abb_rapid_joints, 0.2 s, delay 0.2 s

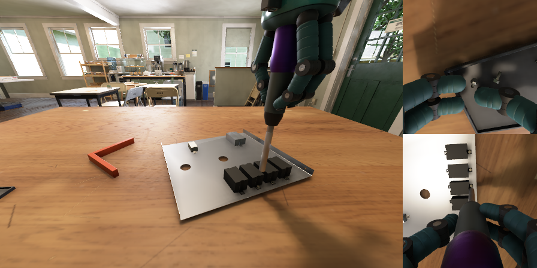R joints 102 59 -63 118 -84 97 62, 421 -116 195, 2 -1 -100, -94 -35 -1, 20, tips 0 -19 145, 12 18 146, -12 19 147. L joints 56 105 -68 121 -90 47 102, 356 408 10, 6 -12 -99, 36 93 -9, 8, tips 0 13 129, 12 -12 130, -12 -13 130. Torso joints 424. Base. Head 0 24. Camera 194 0 231, 91 0 -41, 0 -100 0
T_ROB_R: MoveAbsJ [101.9,58.8,-62.6,118.1,-84.2,96.7,61.8], vmax, fine, tool0;
T_ROB_R: g_MoveTo 19.7;
T_ROB_R: Set_thumb [0.0,-18.5,145.0];
T_ROB_R: Set_index [11.5,18.0,145.9];
T_ROB_R: Set_middle [-11.5,18.6,146.8];
T_ROB_L: MoveAbsJ [56.1,105.2,-68.0,120.7,-89.9,46.6,101.6], vmax, fine, tool0;
T_ROB_L: g_MoveTo 8.0;
T_ROB_L: Set_thumb [0.0,12.9,129.2];
T_ROB_L: Set_index [11.5,-11.9,130.4];
T_ROB_L: Set_middle [-11.5,-12.5,130.4];
Set_torso [424.2];
Set_base [0.0,0.0,0.0];
Set_head [0.0,24.1];

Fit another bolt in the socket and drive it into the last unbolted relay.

T_ROB_R: MoveAbsJ [102.0,58.8,-62.5,118.1,-84.1,96.8,61.8], vmax, fine, tool0;
T_ROB_R: g_MoveTo 4.5;
T_ROB_R: Set_thumb [0.0,12.8,128.3];
T_ROB_R: Set_index [11.5,-5.5,135.7];
T_ROB_R: Set_middle [-11.5,-8.4,135.5];
T_ROB_L: MoveAbsJ [55.9,104.8,-68.1,120.4,-90.2,46.5,101.8], vmax, fine, tool0;
T_ROB_L: Set_thumb [0.0,12.8,129.2];
T_ROB_L: Set_index [11.5,-12.4,130.3];
T_ROB_L: Set_middle [-11.5,-12.7,130.0];
Set_head [0.0,24.2];
